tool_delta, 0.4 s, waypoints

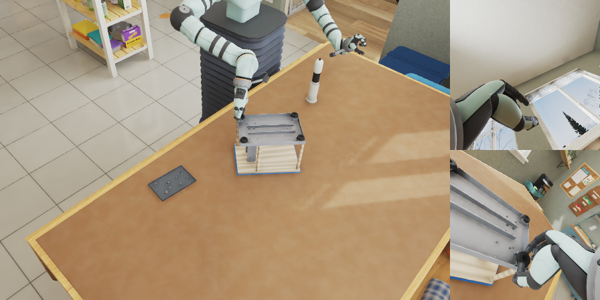R 67 975 1104, 1 100 -2, -32 -2 -95, 10, tips 14 22 90, 15 55 91, 5 37 58. L 616 945 1536, 30 0 -95, 0 100 1, 15, tips 12 -20 105, 13 -59 106, 6 -36 62. Base. Camera 1892, 1 72 69, 100 -1 0

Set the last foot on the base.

R497500502500500500499t502500500i500498500m500500500 L500500500500500500501t500500500i500500500m500499499 B500500500
